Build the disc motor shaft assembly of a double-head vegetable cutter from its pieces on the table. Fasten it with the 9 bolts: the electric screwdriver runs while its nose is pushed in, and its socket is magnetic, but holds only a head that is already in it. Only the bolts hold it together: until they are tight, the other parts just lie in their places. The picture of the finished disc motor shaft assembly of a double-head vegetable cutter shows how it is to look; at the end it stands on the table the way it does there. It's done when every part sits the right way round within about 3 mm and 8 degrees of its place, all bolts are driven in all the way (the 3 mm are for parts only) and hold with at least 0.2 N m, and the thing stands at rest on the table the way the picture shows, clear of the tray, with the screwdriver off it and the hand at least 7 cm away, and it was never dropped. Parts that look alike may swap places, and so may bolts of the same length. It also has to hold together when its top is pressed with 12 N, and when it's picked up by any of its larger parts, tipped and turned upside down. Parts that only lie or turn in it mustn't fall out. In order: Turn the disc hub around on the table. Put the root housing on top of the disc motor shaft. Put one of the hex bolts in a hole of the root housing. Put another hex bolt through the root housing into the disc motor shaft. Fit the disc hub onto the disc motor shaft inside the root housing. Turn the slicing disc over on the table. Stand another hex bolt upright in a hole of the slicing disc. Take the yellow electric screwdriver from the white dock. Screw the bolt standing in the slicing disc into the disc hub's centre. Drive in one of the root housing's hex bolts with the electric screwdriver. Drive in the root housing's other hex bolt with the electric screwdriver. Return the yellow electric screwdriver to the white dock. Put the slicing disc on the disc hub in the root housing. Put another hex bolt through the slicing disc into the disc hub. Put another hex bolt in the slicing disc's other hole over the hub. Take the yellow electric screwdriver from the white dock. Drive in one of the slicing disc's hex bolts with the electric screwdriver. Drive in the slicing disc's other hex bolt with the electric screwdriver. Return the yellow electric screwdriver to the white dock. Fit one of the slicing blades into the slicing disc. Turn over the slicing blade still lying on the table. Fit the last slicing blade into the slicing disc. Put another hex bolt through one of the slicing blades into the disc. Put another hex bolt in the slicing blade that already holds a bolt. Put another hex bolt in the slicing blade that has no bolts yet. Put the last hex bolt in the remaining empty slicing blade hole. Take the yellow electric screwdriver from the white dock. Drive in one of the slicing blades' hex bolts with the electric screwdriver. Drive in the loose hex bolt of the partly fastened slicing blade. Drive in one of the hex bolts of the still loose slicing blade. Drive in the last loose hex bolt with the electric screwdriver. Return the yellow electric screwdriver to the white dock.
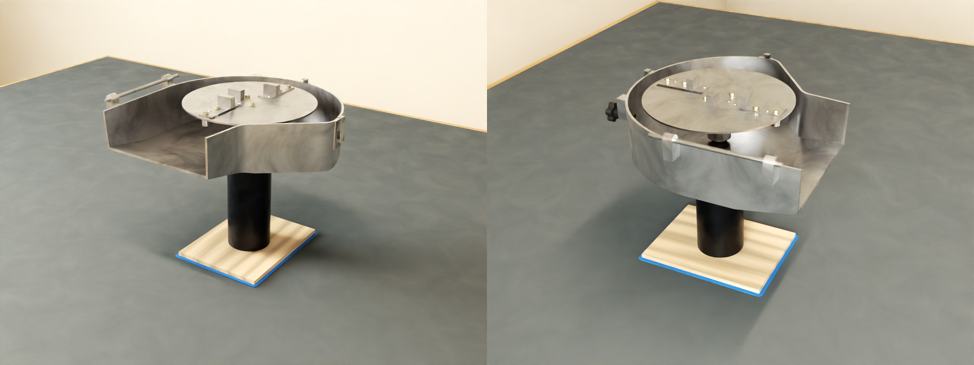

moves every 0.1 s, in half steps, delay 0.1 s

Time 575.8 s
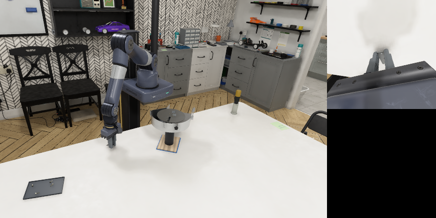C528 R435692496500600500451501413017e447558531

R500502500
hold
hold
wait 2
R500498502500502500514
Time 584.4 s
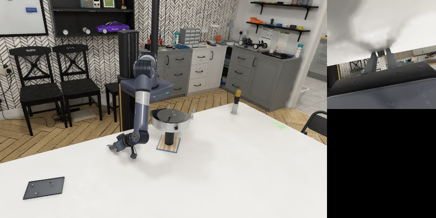C528 R434692497429558539453500412027e475585518

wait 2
R500498502500500500497
R500498502498500500500
hold
R500500500500500498497
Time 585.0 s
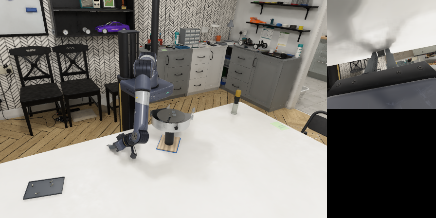C528 R434692497429559538452500412024e475585518

hold
R498500502500500500497
hold
R500498502500500500497
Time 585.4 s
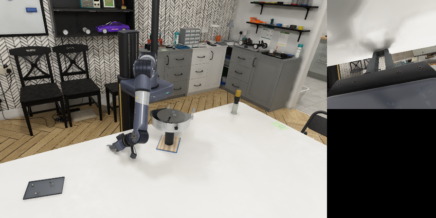C528 R434692497429559538453500412018e475585518

hold
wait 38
R500492502500500498500
R500476500497500495500
R500466500492498483500
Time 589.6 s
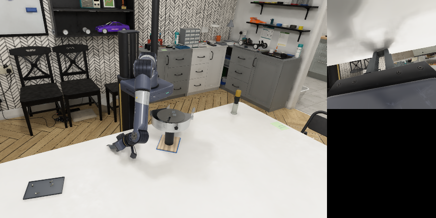C528 R434691497429559538453501412018e475584518

R504468499486498466500
R506476499482496455500
R506482499479496451500
R506484501478496450500
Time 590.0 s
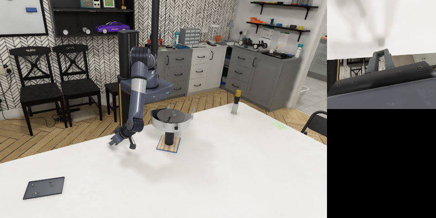C528 R435685496444577530455502411018e470568522

R508484500478496450500
R508484498481496451500
R507484496480496449500
R505484497478496450500
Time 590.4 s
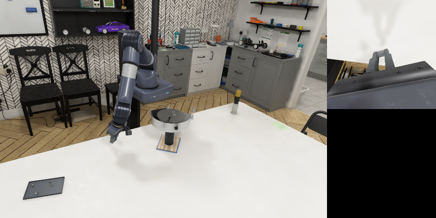C528 R437682496476596516459505409018e459554530

R504486499478496450500
R502488502478496450500
R498490502478494450500
R498496502478494450500
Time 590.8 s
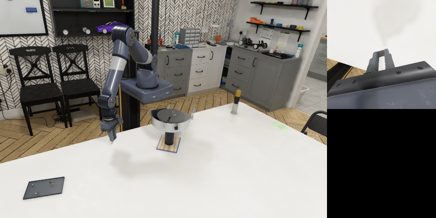C528 R437679495512599500464504407018e446549537

R502506500480496449500
R506512499480496449500
R508516500478494450500
R508520500479494453500
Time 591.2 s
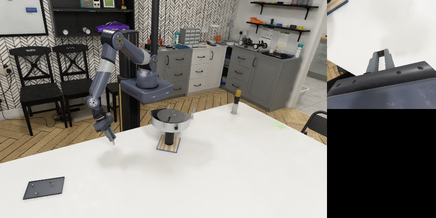C528 R437680495548587487469503405018e432557540

R506522501483496463500
R504520501488498476500
R504512501495500489500
hold
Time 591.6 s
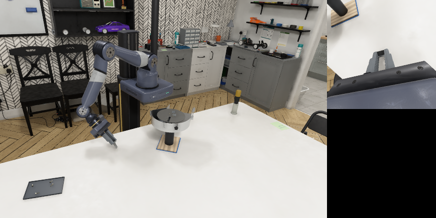C528 R438684495570568479472499404018e422570539

hold
R500498502
hold
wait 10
R498502502502500508500
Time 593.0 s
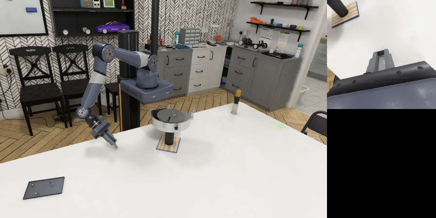C528 R438685495571567479472499404018e421572539

R493508504506500517500
R489510505508500525500
R491510504508500527500
R493508504508500527500
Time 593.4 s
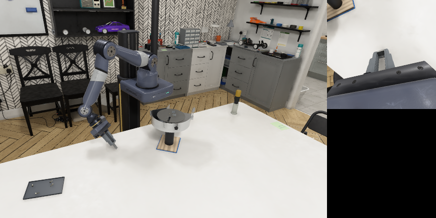C528 R436686496562577482472500404018e424568539

R493508504509500529500
R493508504509500529500
R493510504508500527500
R493510504510500526500
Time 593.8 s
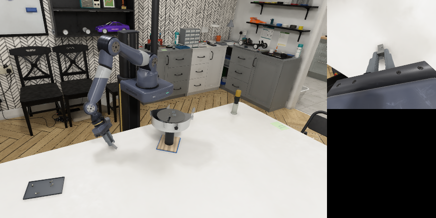C528 R434688497545588487472500404018e429562538

R495510503510500526500
R495510503508500527500
R497512503509500529500
R497512503508500527500
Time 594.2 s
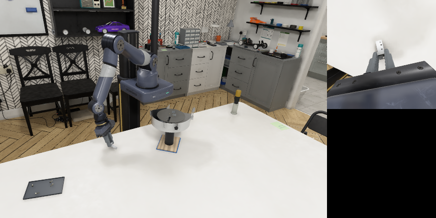C528 R433690497526596493472500404018e435559536

R497512503508500527500
R497512503510500526500
R497512503510500526500
R498508502507500521500
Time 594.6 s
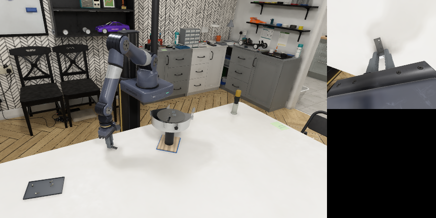C528 R432693497507600499472501404018e442559533

hold
hold
hold
hold
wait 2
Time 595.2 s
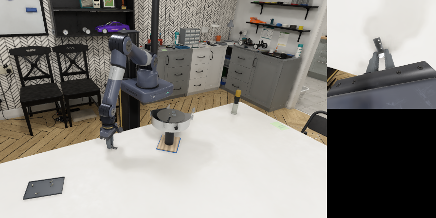C528 R432693497500600501472501404018e445559531

hold
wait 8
R500500500500500500509
hold
hold
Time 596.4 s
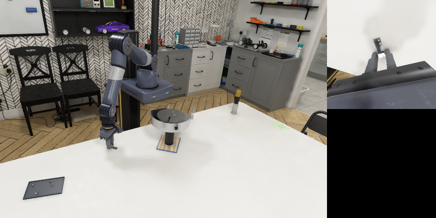C528 R432694497500600501471501404027e445559531

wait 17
R502498502498500500500
R505496503496500501500
R505494503
hold
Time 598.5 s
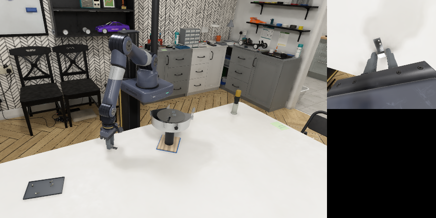C528 R432693497500600500472500404027e445559532

R500496500
R500498500500500500473
hold
hold
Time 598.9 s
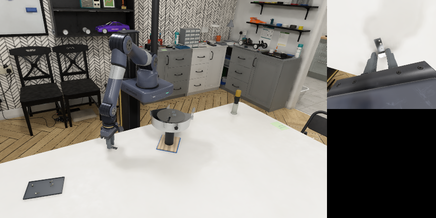C528 R432693497500600500472500404024e445558532

hold
hold
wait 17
R500486502500496500500
R500464502498488500500
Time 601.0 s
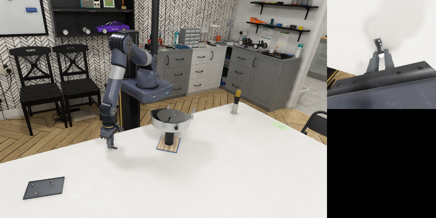C528 R432693497500600500472500404017e445558532

R504442501497470503500
R513424501497450503500
R519418502497436503500
R523422503497428503500
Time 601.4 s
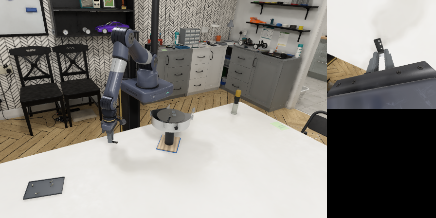C528 R433681497499600497494497400017e448549537

R528432504498426502500
R531440503499424504500
R536448504499424504500
R538454504499424504500
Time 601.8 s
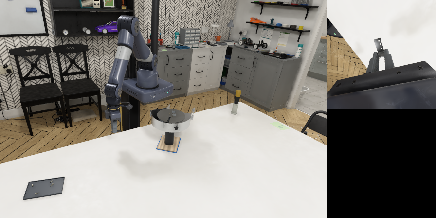C528 R439666498498600494548496413017e454537545

R540458503501422504500
R540462503501424504500
R542464503501424504500
R542466505501424504500
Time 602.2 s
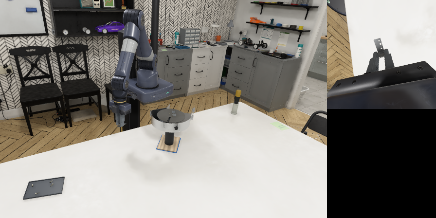C528 R448657498498600493588499453017e461530550

R540468505501426504500
R540470505501424504500
R538474506501424504500
R540474505501422504500
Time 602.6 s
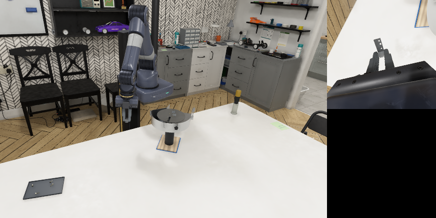C528 R457650499499600493600502509017e466525555

R542474505501424504500
R544472504501422504500
R544474504500424502500
R544474502498422502500
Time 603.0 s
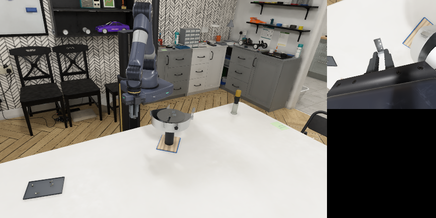C528 R466644500499600493578505563017e471522559

R544478504499424504500
R546478504499426504500
R548480504501424504500
R548480505499422504500
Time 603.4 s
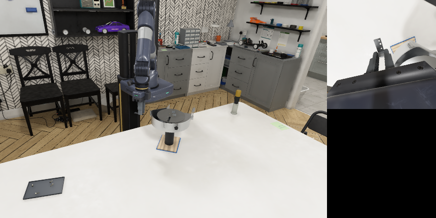C528 R476639501500600493530507595017e475519563

R546482506499424504500
R546480506499426504500
R550480505499424504500
R557480506499422504500
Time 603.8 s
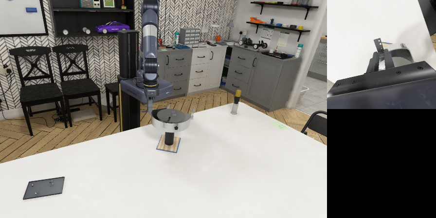C528 R486635502500600493472507596017e479518566

R559484507498424502500
R559486509498426502500
R561494509501428504500
R559508507503432503500
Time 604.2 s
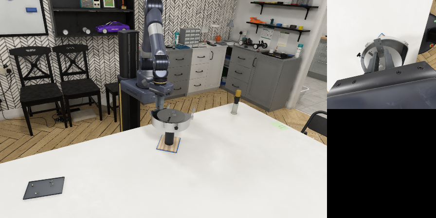C528 R499631503501600492424506564017e484517569

R547528508507442505500
R528544508511454504500
R514548507509470502500
R505542503504488501500
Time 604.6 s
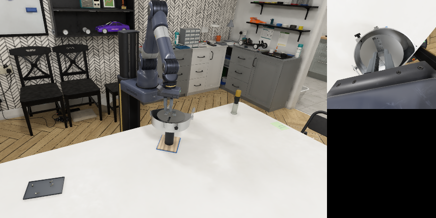C528 R510637505500600498403500525017e490520564

R500530502
hold
hold
hold
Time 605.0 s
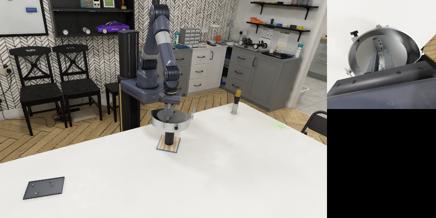C528 R511643505499600500402499520017e491523560

hold
R498500500
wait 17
R500502500498500500500
R500504498
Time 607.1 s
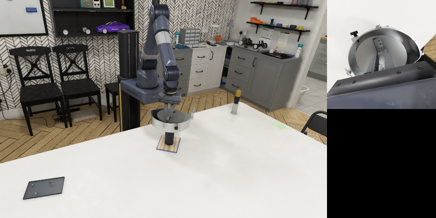C528 R510643505500600500402500520017e491523560

R500506500
R498504500
R498502500
R500502500
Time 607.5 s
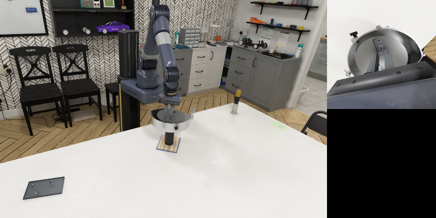C528 R510645504499600499402499520017e492524559

R500502500
R498502500
hold
hold
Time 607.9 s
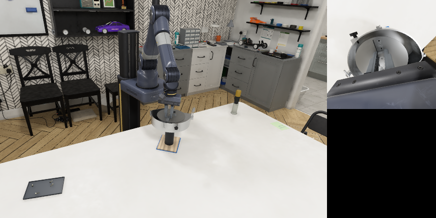C528 R510645504499600499402500520017e492524559

hold
hold
hold
hold
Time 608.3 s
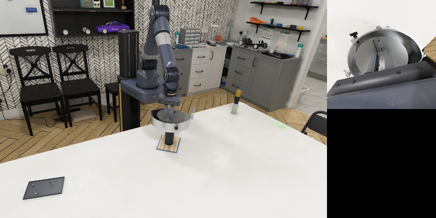C528 R510645504499600499402500520017e492524558

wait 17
R500502500500500498515
R500502500500500498507
hold
hold
R498498502
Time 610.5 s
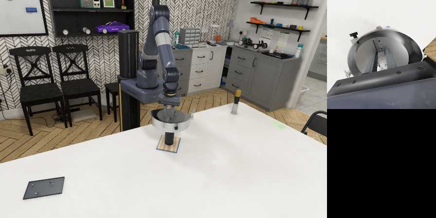C528 R511646504500600499402500520024e492524558

hold
hold
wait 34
R500494500
R500482500
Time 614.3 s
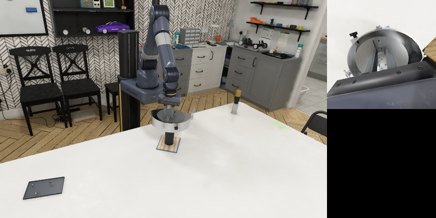C528 R510645504500600499402500520024e492524558

R498470500
R498460500
R498458502
R500462502
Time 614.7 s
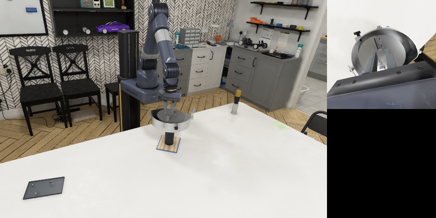C528 R510638504500600499402500520024e490522562

R500474502
R500488502
hold
R498498500
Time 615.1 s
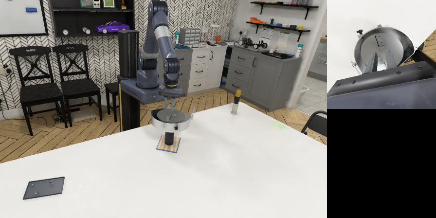C528 R511634504500600499402500520024e489520565

hold
hold
B500499500
B499494500
B498487500
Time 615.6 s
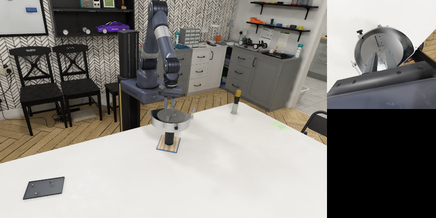C528 R510634504500600499402500520024e489520565

B496479500
B495471500
B493464500
B493458500
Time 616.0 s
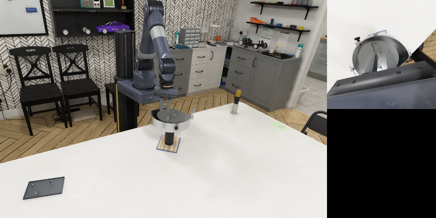C528 R503634500500600499402500520024e482520560

B492452500
B491446500
B489442500
B489437501
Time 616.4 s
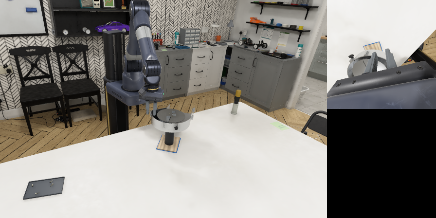C528 R485634488500600499402500520024e464520549

B489434501
R500500500 B488431500
B487431500
B487430500
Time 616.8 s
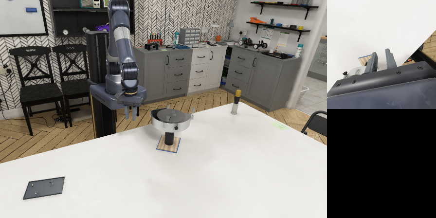C528 R461634473500600499402500520024e440520534

B488431500
B488431500
B489434500
B489438500
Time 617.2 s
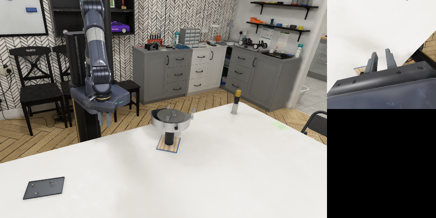C528 R435634456500600499402500520024e414520517

B490440500
B491446500
B492453501
B492458501
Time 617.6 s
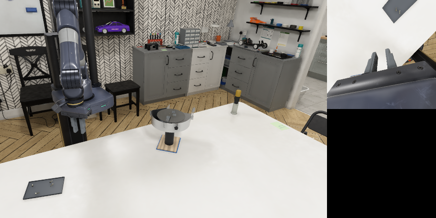C528 R412634442500600499402501520024e392520503

B493464500
B495470500
B496478500
B498487500
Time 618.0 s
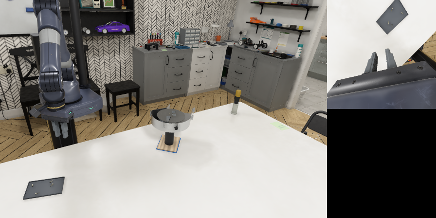C528 R399634433500600499402501519024e378520494

hold
hold
hold
hold
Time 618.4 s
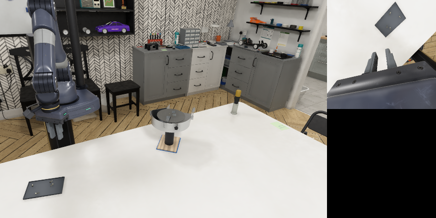C528 R396634432500600499402500519024e375520492

hold
hold
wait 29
R496504499502506500488
R486518493508526500500
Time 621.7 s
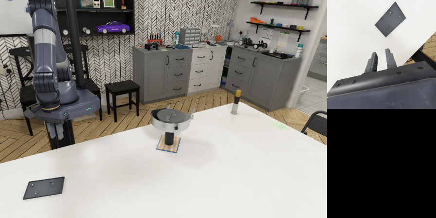C528 R396634432500600499402500520023e375520492

R478530486514546499500
R474536483518562500500
R474534485518570500500
R477532487519572502500
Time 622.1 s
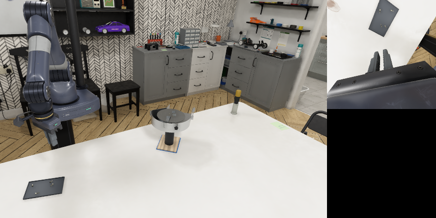C528 R392641428502599510416496555012e374524484

R478530486521572503500
R482530486521570503500
R485528487522570505500
R485526489522570505500
